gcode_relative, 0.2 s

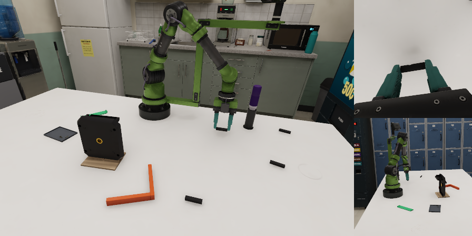R 115 362 49, 10 1 -100, 0 100 1, 48. Camera 877 353 468, -86 -22 -47, -26 96 3

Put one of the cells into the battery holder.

G91 G1 X24.2 Y-18.6 Z26.5 A-0.1 B0.5 C0.5 S43.6
